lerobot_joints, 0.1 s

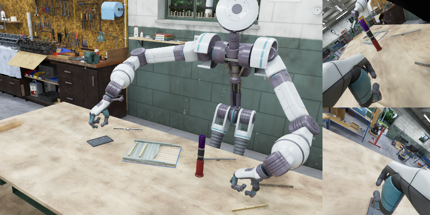R joints 74 74 -76 95 47 -49 58, 704 -556 904, 0 0 -100, 94 -34 0, 7, tips 24 39 133, 27 78 135, 9 54 93. L joints 48 39 -25 71 85 -89 -84, 683 348 806, -1 -6 -100, 2 100 -6, 7, tips 24 -39 133, 26 -78 135, 9 -54 93. Torso joints 526. Base. Camera 1833 665 1608, -78 -53 -33, -57 82 3
{"right_j1.pos": 73.5, "right_j2.pos": 73.9, "right_j3.pos": -75.8, "right_j4.pos": 95.4, "right_j5.pos": 47.5, "right_j6.pos": -49.1, "right_j7.pos": 57.7, "right_grip.pos": 6, "right_thumb_x.pos": 24.2, "right_thumb_y.pos": 38.6, "right_thumb_z.pos": 133.4, "right_index_x.pos": 26.6, "right_index_y.pos": 77.7, "right_index_z.pos": 135.5, "right_middle_x.pos": 8.6, "right_middle_y.pos": 54.2, "right_middle_z.pos": 92.8, "left_j1.pos": 48.2, "left_j2.pos": 38.9, "left_j3.pos": -25.1, "left_j4.pos": 71.4, "left_j5.pos": 85.4, "left_j6.pos": -88.5, "left_j7.pos": -84.4, "left_grip.pos": 6, "left_thumb_x.pos": 24.2, "left_thumb_y.pos": -38.6, "left_thumb_z.pos": 132.8, "left_index_x.pos": 26.3, "left_index_y.pos": -77.8, "left_index_z.pos": 135.3, "left_middle_x.pos": 8.9, "left_middle_y.pos": -54.2, "left_middle_z.pos": 93.0, "t1.pos": 525.5, "forward.pos": 0.0, "left.pos": 0.0, "turn_left.pos": 0.0}

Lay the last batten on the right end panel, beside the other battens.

{"right_j1.pos": 73.5, "right_j2.pos": 73.9, "right_j3.pos": -75.8, "right_j4.pos": 95.4, "right_j5.pos": 47.4, "right_j6.pos": -49.2, "right_j7.pos": 57.8, "right_grip.pos": 6, "right_thumb_x.pos": 24.2, "right_thumb_y.pos": 38.7, "right_thumb_z.pos": 133.4, "right_index_x.pos": 26.6, "right_index_y.pos": 77.8, "right_index_z.pos": 135.5, "right_middle_x.pos": 8.5, "right_middle_y.pos": 54.4, "right_middle_z.pos": 93.2, "left_j1.pos": 43.1, "left_j2.pos": 40.5, "left_j3.pos": -21.2, "left_j4.pos": 76.7, "left_j5.pos": 83.7, "left_j6.pos": -80.2, "left_j7.pos": -73.3, "left_grip.pos": 6, "left_thumb_x.pos": 23.8, "left_thumb_y.pos": -39.3, "left_thumb_z.pos": 133.2, "left_index_x.pos": 26.3, "left_index_y.pos": -77.8, "left_index_z.pos": 135.3, "left_middle_x.pos": 8.9, "left_middle_y.pos": -54.3, "left_middle_z.pos": 93.1, "t1.pos": 525.5, "forward.pos": 0.0, "left.pos": -0.1, "turn_left.pos": 0.0}
